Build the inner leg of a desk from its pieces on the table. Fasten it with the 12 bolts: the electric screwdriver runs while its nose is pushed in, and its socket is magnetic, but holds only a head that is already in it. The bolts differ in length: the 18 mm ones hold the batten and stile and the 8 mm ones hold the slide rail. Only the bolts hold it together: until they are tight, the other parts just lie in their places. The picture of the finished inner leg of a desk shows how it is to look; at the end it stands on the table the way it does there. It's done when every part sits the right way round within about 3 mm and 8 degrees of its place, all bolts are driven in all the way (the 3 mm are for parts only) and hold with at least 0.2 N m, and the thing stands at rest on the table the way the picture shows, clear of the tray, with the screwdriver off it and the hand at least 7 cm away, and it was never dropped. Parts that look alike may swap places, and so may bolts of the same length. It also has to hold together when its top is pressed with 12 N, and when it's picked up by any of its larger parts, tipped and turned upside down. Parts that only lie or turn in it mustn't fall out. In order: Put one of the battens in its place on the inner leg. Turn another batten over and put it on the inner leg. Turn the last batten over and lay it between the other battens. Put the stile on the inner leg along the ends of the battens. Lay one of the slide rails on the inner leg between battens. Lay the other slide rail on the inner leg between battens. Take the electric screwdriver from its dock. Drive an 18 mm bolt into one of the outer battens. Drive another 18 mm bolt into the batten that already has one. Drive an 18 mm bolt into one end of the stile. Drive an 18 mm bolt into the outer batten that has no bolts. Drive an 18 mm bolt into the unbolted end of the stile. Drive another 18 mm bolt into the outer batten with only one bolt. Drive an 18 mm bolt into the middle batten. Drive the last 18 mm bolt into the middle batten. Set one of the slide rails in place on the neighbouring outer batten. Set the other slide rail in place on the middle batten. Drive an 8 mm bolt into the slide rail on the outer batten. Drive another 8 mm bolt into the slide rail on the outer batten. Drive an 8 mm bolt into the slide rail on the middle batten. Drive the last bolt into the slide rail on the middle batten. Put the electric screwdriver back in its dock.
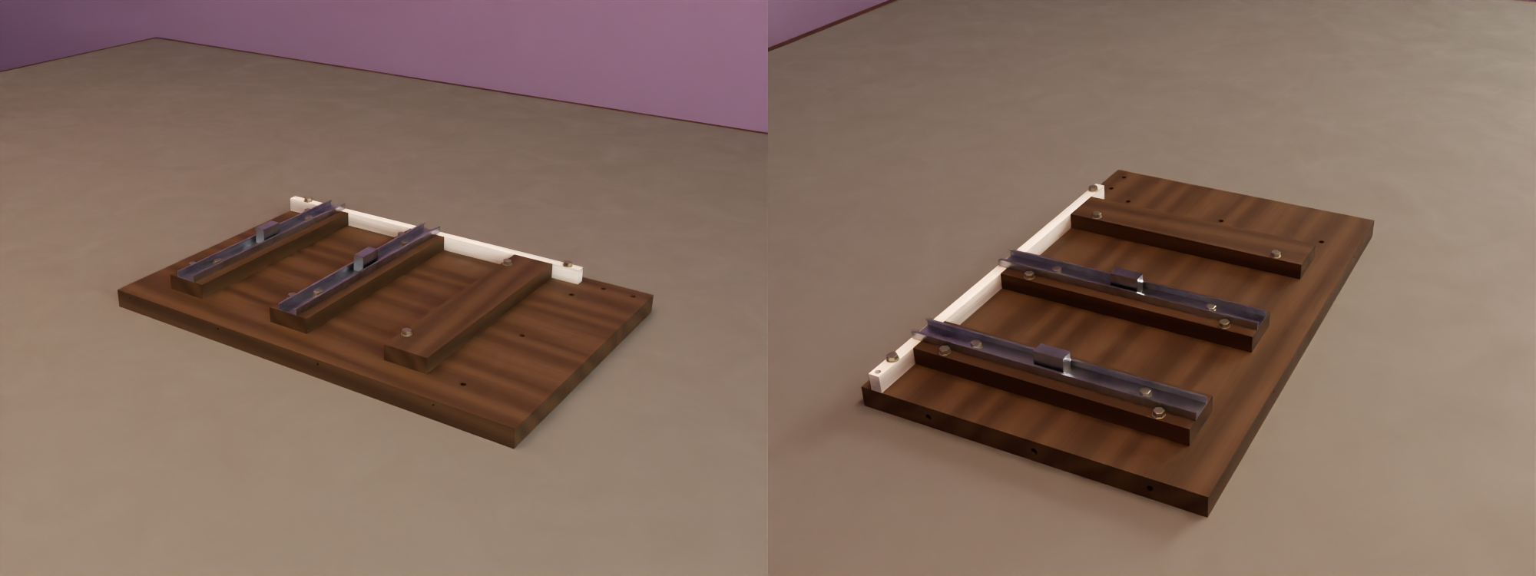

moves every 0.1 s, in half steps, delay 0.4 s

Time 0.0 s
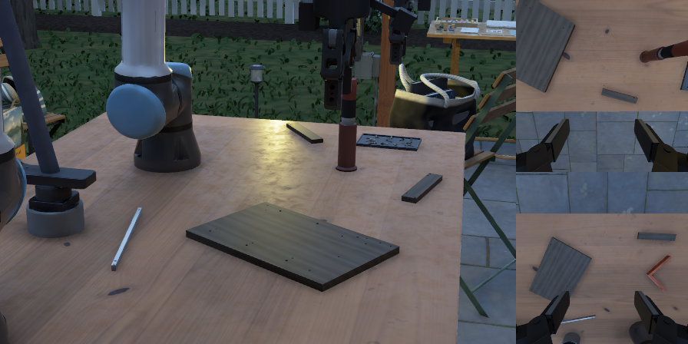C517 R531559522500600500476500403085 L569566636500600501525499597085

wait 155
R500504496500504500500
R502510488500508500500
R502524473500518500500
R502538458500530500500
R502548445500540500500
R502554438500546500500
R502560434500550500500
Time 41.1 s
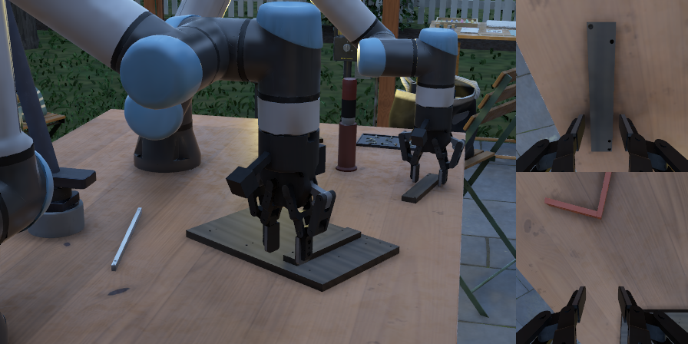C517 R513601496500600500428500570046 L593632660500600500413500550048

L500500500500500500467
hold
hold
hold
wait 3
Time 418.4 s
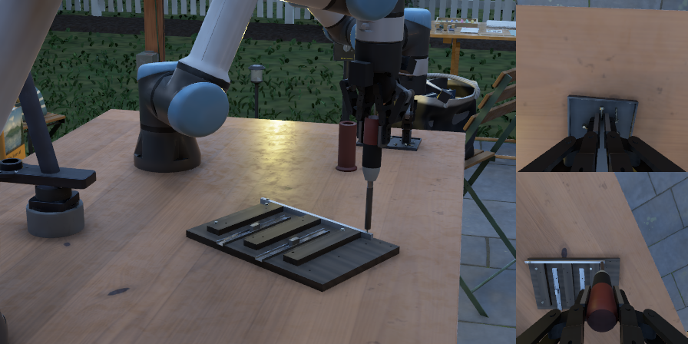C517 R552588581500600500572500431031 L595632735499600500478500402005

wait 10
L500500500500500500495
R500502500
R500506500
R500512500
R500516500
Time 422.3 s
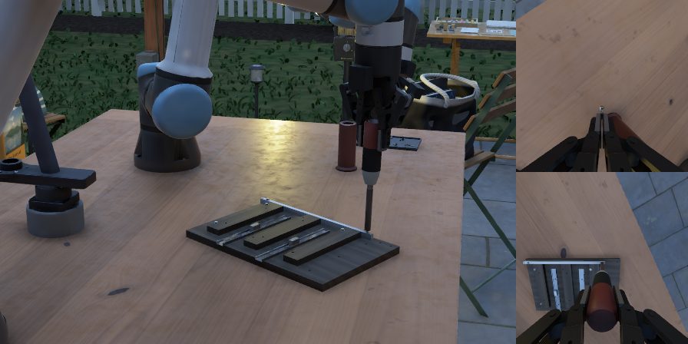C517 R551589581500600500572500431031 L568617683482595474420470448001

L453494409473532494500
R500512500 L454494407473532494500
L457496410473532494500
L456494408471532493500
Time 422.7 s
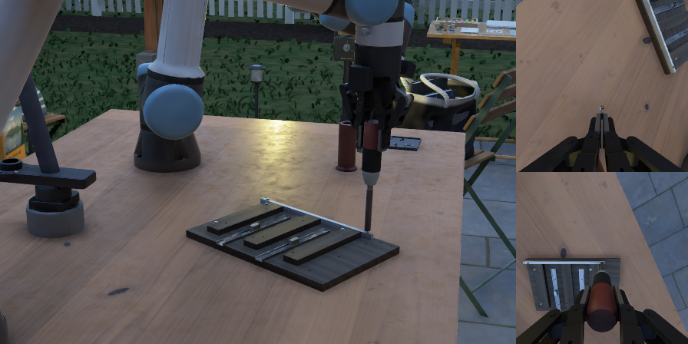C517 R552589581500600500572500431031 L558616662474590464409465477001

L457494410471530493500
L456494408470530491500
L457496410470528491500
L459498409469526489500
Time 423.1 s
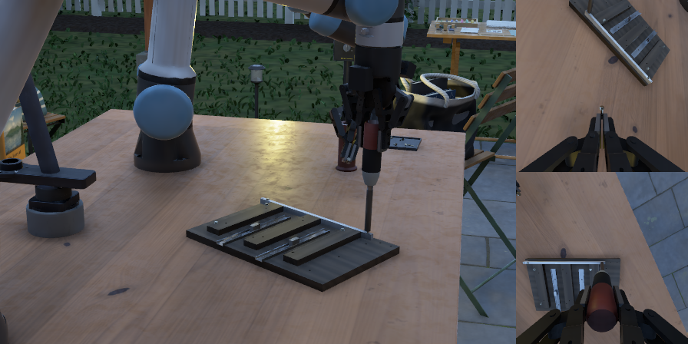C517 R552590581500600500572500431031 L548615642468583455406468507001

L457496410469526489500
L457496414471524488500
R499510498 L461504423474520489500
L465514432479514492500
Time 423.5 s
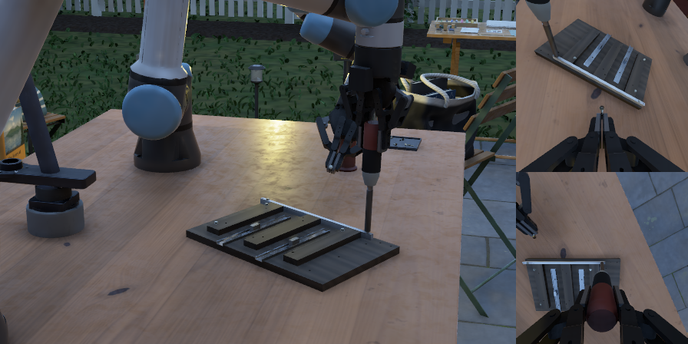C517 R552590581500600500572500431031 L539614622462575446409478534001

R500512500 L472524451487508495500
L478534464
L483536475
L485536480
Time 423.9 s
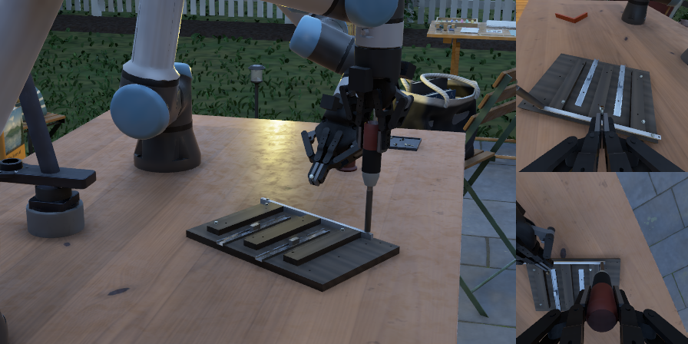C517 R551590581500600500572500431031 L529614604457567439416494553001

L490530487
R498510501 L496524491
L498518494
L499512498
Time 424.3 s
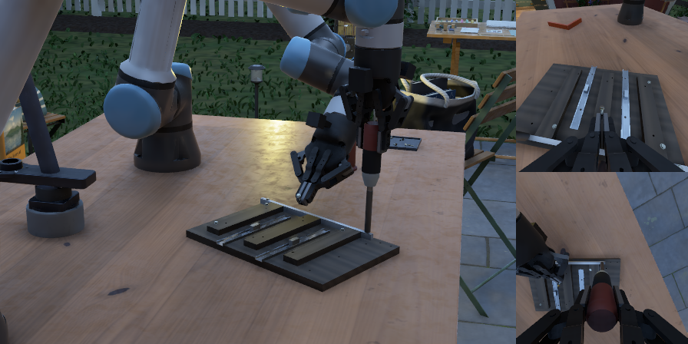C517 R551590581500600500572500431031 L524620595456565438418499557001

L500508500
hold
hold
R500508500
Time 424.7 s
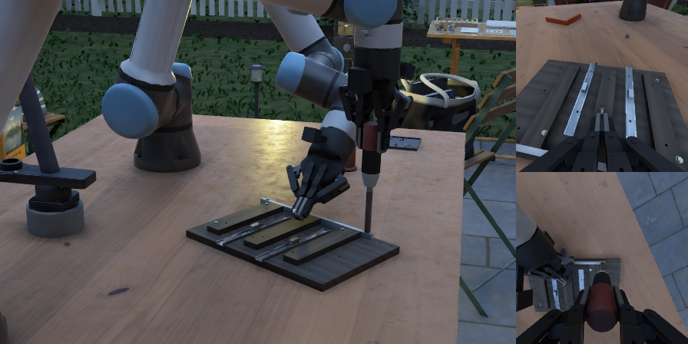C517 R551590581500600500572500431031 L523625593457565437418499557001

R500502500
R500496500
R500496500
hold
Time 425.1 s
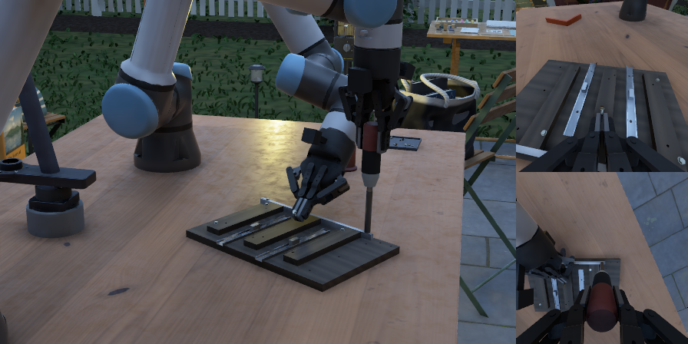C517 R551590581500600500572500431031 L523626593457564437418500557001

hold
hold
hold
hold
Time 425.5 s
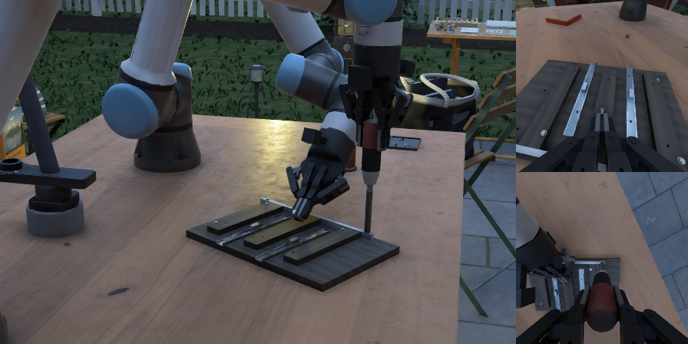C517 R551589581500600500572500431031 L523626593457564437418500557001

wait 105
R500500500
R500498500
R500492500
R498482501
R497462499
R494448496
R485440489 L500506500
R472434481 L500504500
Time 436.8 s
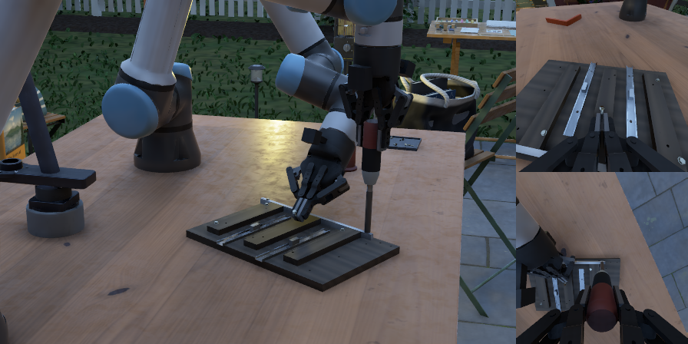C517 R551589581500600500572500431031 L523626593457564437417500557001

R462434477 L501496502
R456440479 L503486503
R463448496 L508468509
R476462521 L512452519
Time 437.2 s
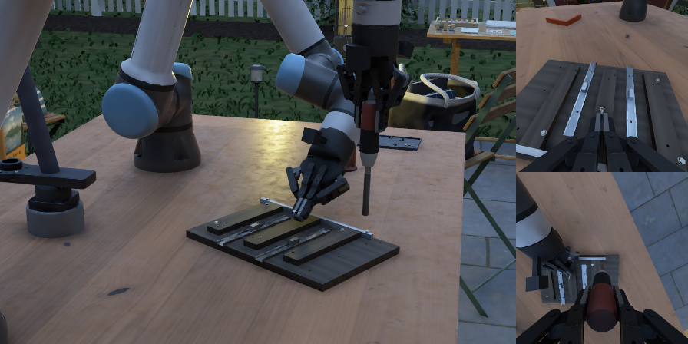C517 R549579580500600500572500431031 L523626593457564437417500556001

R490474548 L520446533498502501500
R499482570 L530444544497504503500
R505486578 L538456553494510511500
R507488582 L548470560485520522500
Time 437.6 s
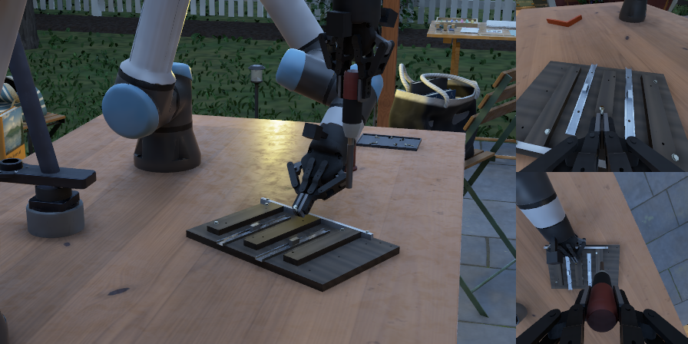C517 R541566576500600501572500431031 L524622594457565437417500556001

R507488582 L552490567475530533500
R508488584 L556502574463536542500
R509488583 L551508568459534541500
R509492583 L544510557462526538500
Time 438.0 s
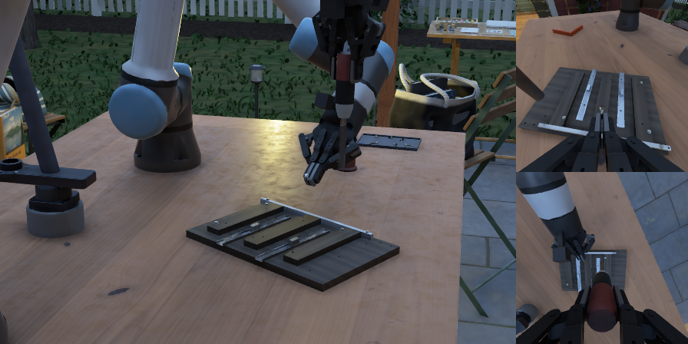C517 R540562590500600500572500431031 L529611603454562436419499558002

R510500574 L535510542471520530500
R509510557 L520506522482512519500
R507516543 L510504509491506508500
R504520524
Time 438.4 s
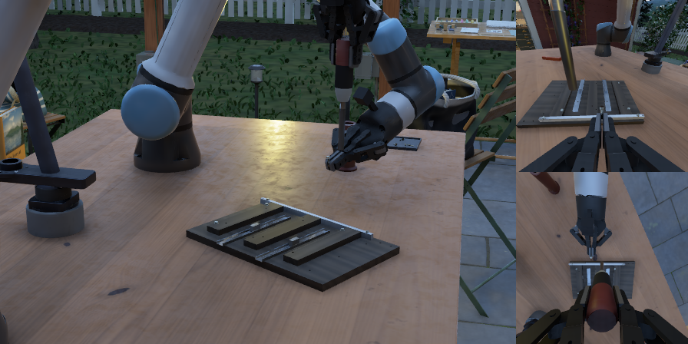C517 R542559608500600500572500431031 L540610618428533438434497575002

R500516511 L500502500
R500512504
hold
R500500500 L500498500
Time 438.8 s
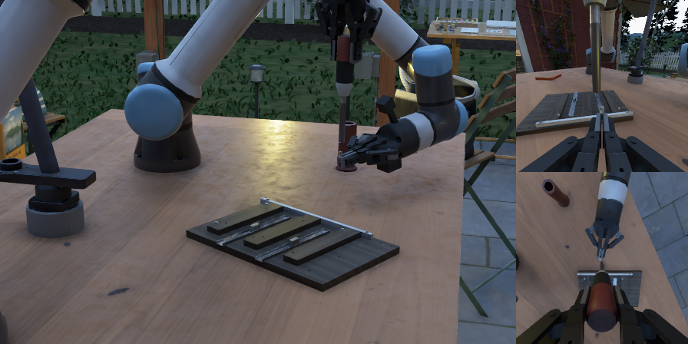C517 R543561621500600500572500431031 L545611624419513442442500581001

hold
hold
hold
hold
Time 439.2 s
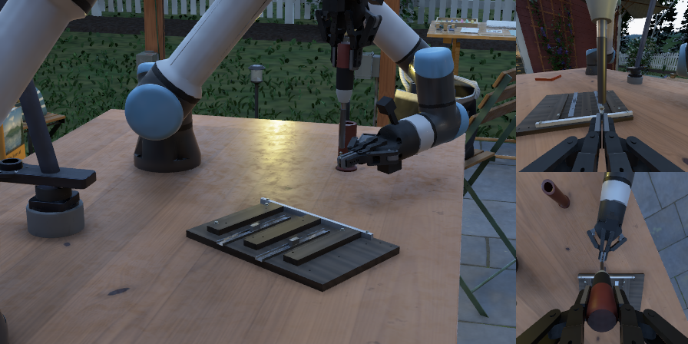C517 R544564623500600500572500431031 L545611624419512442442500581001

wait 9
R500500500
R499504498
R499508498
R499512498
R499512498
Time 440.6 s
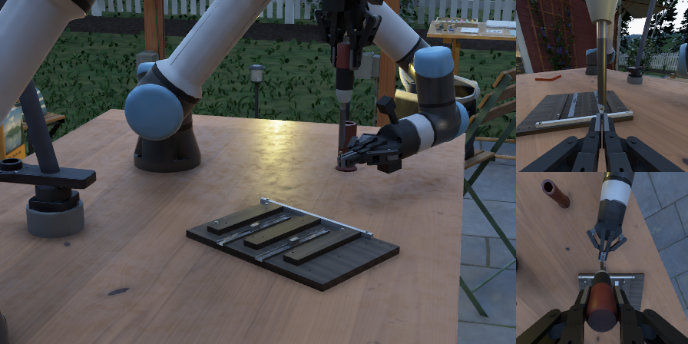C517 R544564623500600500572500431031 L545611624419512442442500581001

R499510498 L500500500
R500514500
R500516500
R500518500
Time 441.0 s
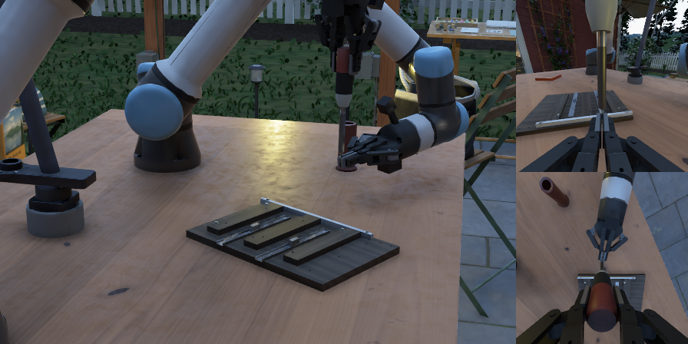C517 R543566622500600500572500431031 L545611624419513442442500581001

hold
R500506500
hold
hold
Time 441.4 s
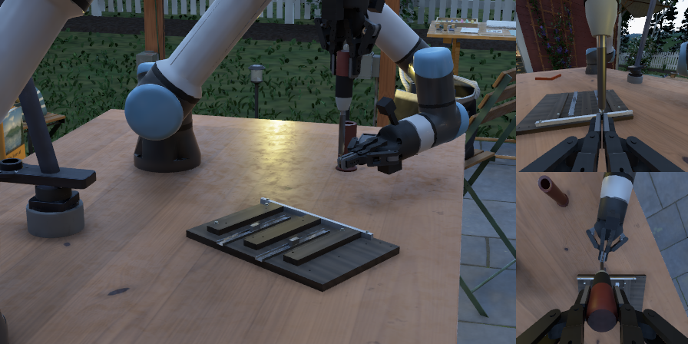C517 R543568622500600500572500431031 L545612624419513442442500581000

R500502500
R498500501
R498496501
hold
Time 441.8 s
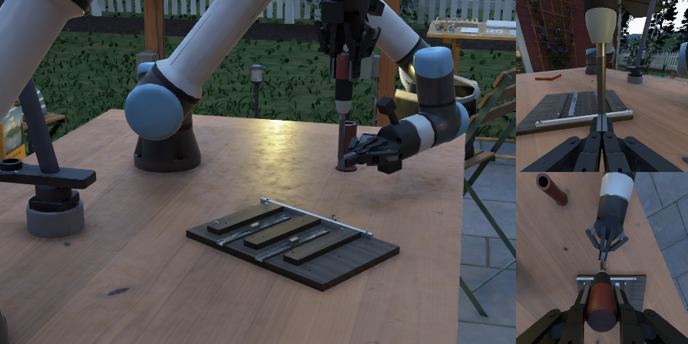C517 R543569622500600500572500431031 L545611624419513442442500581000

R500498500
hold
hold
hold
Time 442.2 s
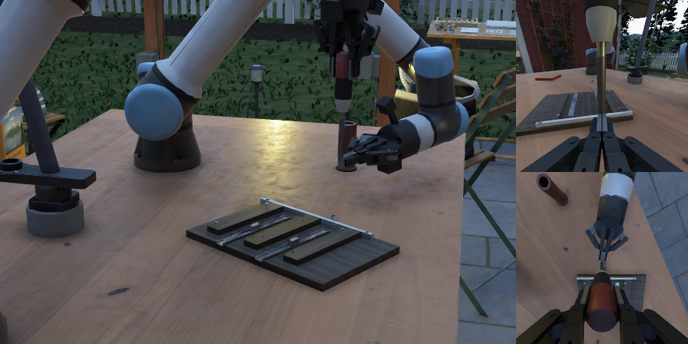C517 R543568622500600500572500431031 L545611624419512442442500581000

hold
R500498500 L500500500500500500514
L500500500500500500505
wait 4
R500494500
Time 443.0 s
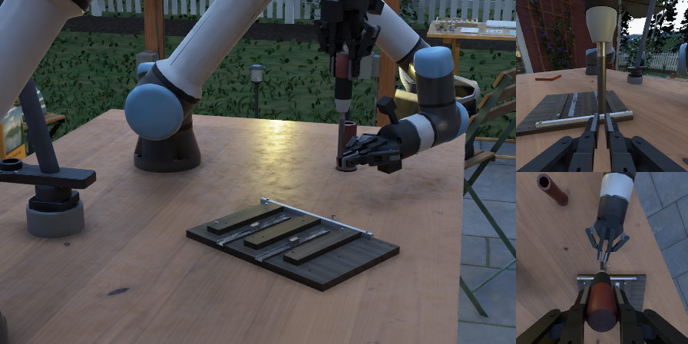C517 R543568622500600500572500431031 L545611624419512442442500581011

R500486500
R500480500
R500478500
R501484502
R501492502
hold
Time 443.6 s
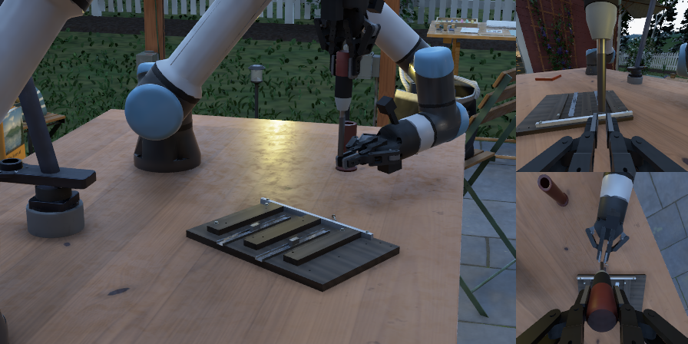C517 R543567622500600500572500431031 L545611624419512442442500581011

hold
hold
hold
hold
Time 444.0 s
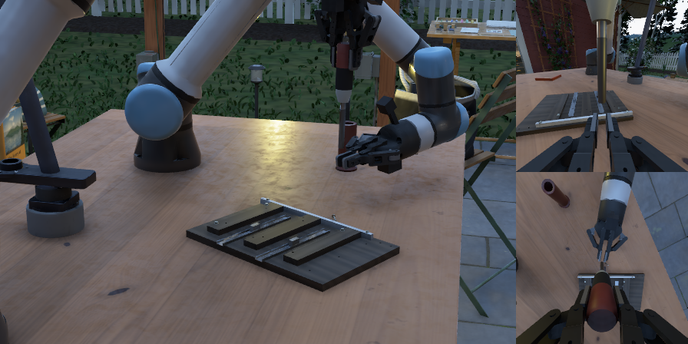C517 R543564622500600500572500431031 L545611624419512442442500581011

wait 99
R499496498 L503500503
R499494494 L509500505
R497490484 L515500509498500496500
R491490469 L518500512495502489503
R486488447 L519500509491504473500
R482490427 L512500502485508459494
R477494412 L501504491480514443500
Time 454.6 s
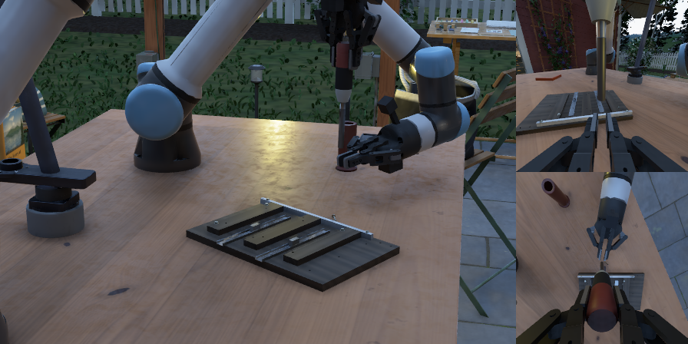C517 R543564622500600500572500431031 L546611624419512442442500581011

R474498403 L490508482475520432500
R473498401 L486508478476526428500
R474496403 L486508478477532427500
R476496404 L485506476480538428500
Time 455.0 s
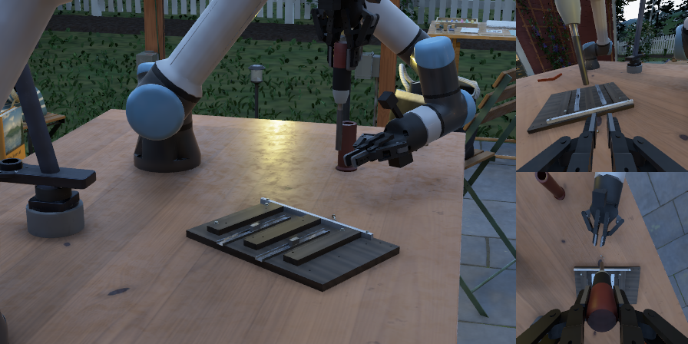C517 R541562611500600500572500431031 L550611626421523444446516583013

R478498403 L485504476483542429500
R477498405 L486504478486544432500
R475498406 L486506478490548435500
R475498406 L488506477495554437500
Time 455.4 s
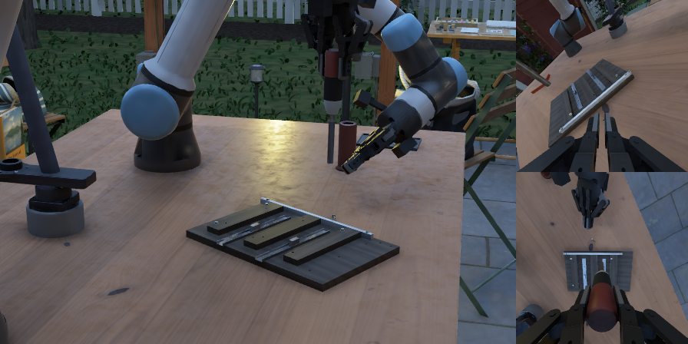C517 R535562590500600501572501431031 L547613622430552451481552583007

R475498406 L488506477498558440500
R475496406 L485506476502560443500
R474496404 L485506476505562446500
R474498404 L486506478509564450500
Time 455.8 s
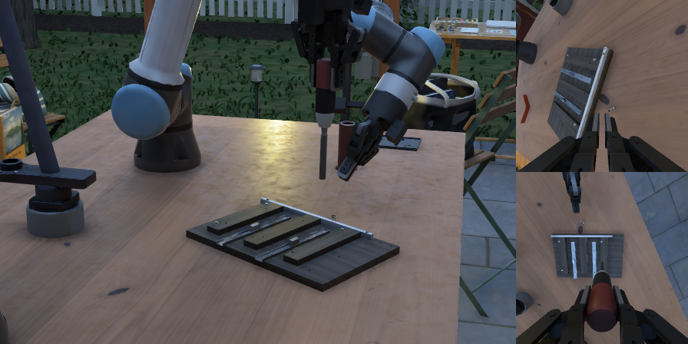C517 R530562568500600501572500431031 L544615617449578464537557573007

R476498404 L487508480513564455500
R476498404 L490514482515554463500
R474498404 L492522486512542473500
R475496406 L495528493508526483500
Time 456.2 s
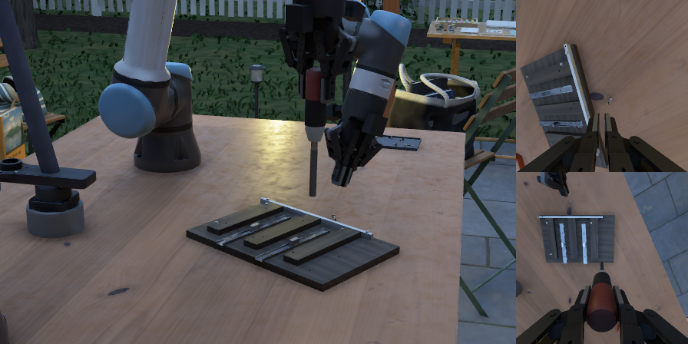C517 R525562548500600501572500431031 L542616612474595482584531544007

R475496406 L497530497505512491500
R472498405 L497522499503504497500
R474498409 L500512500
R481498421
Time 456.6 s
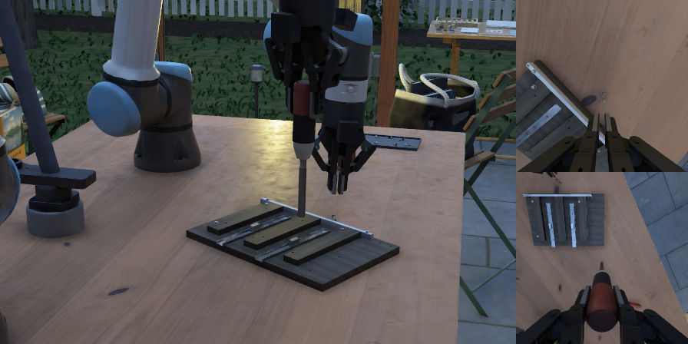C517 R519562526500600501572501431031 L540619608497600498600504507007

R487498438
R493498464
R497498484
hold
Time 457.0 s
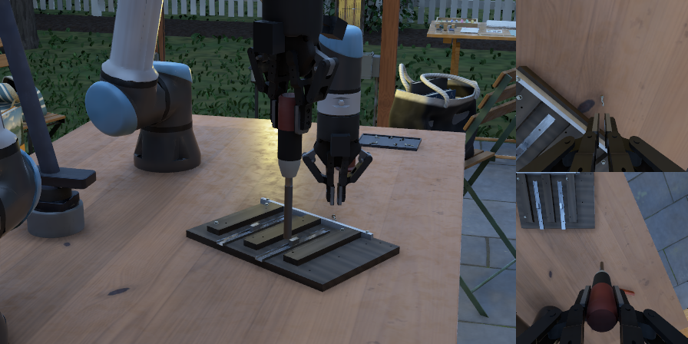C517 R513562506500600501572500431031 L540624607500600500600500501007

hold
hold
hold
hold
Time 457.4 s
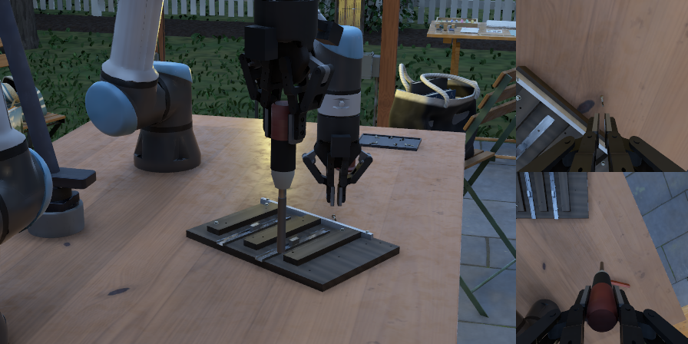C517 R512562497500600500572500431031 L540624607500600500600500501007

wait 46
L500500500500500500503
hold
L500500500500500500497
hold
hold
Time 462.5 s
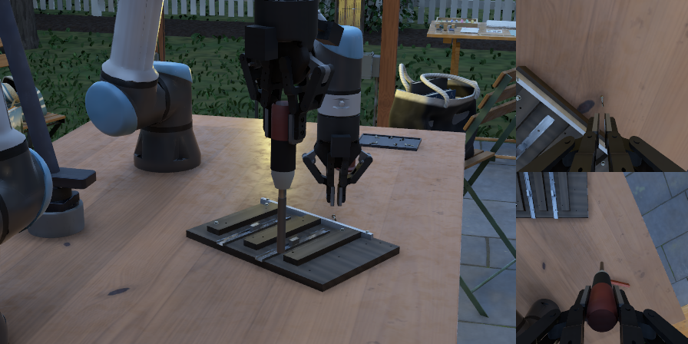C517 R512562497500600500572500431031 L540624607500600500600500501007

hold
hold
hold
hold
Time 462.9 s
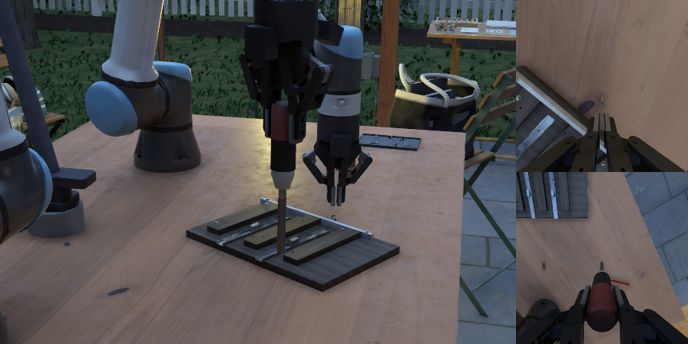C517 R512562497500600500572500431031 L540624607500600500600500501005

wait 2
L498506501500498500500
L499512503500494500500
L501518506500492500500
L503522507500490500500
L502524506500490500500
L502524504500490500500
L500520504500494500500
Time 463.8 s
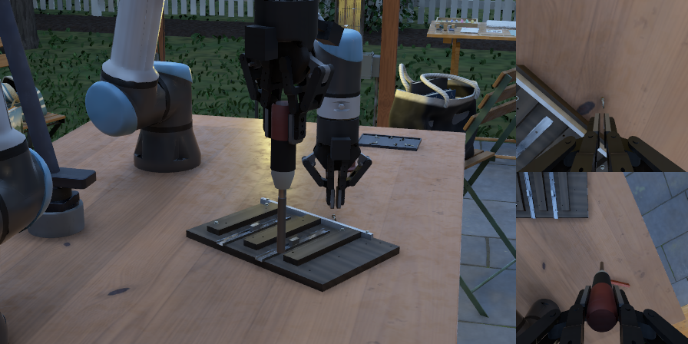C517 R512562497500600500572500431031 L540626608500600500600500504005

L500514504
L498508505
L497504508
L499500509
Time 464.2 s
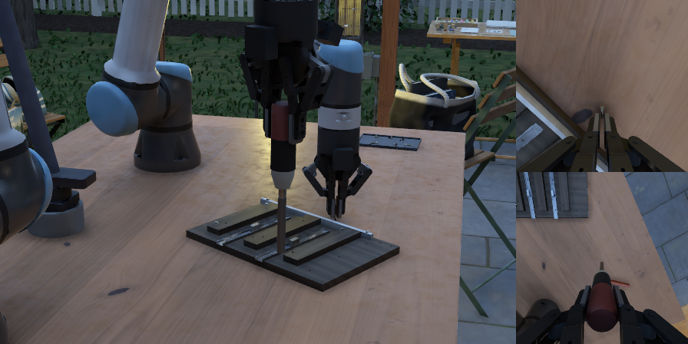C517 R512562497500600500572500431031 L540631609500600501599500511005

hold
hold
L499502498
L499504498
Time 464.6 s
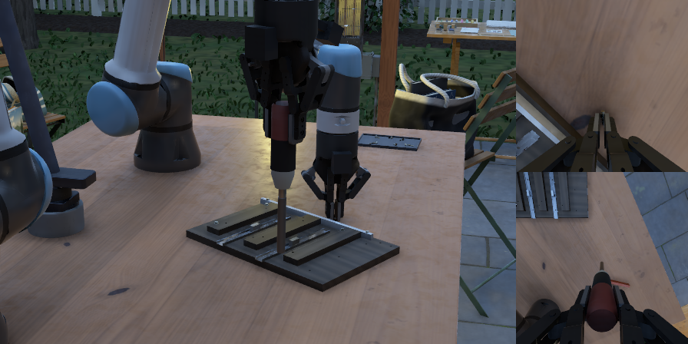C517 R512562497500600500572500431031 L540632610500600500599500512005

hold
L499504498
hold
hold
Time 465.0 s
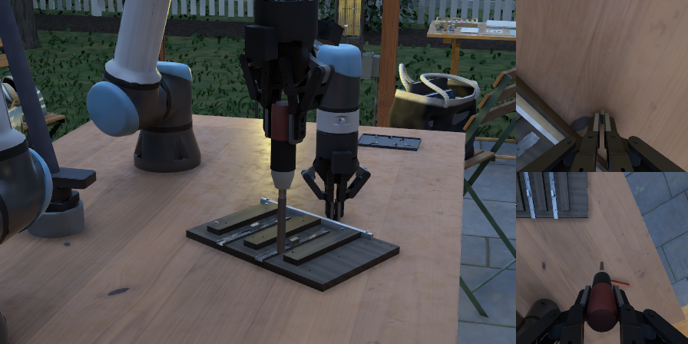C517 R512562497500600500572500431031 L540632611500600500599500512005

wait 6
L501502497
hold
hold
L500500500
hold
hold
